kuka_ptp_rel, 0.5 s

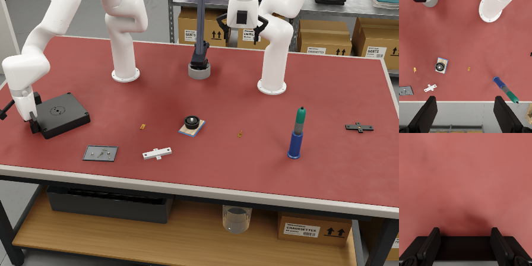R joints 5 29 -36 122 28 37 -5, 486 -584 787, 0 0 -100, -71 -70 0, 80. L joints 39 -32 -9 122 -5 90 -149, 340 194 1133, 0 0 -100, 0 100 0, 89. Camera 1718 254 1869, -76 -11 -64, -15 99 0

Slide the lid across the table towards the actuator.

R: PTP_REL {A1 10.05, A2 -9.41, A3 -6.63, A4 14.95, A5 -1.99, A6 -6.31, A7 8.77}
R: GRIP(80.0)
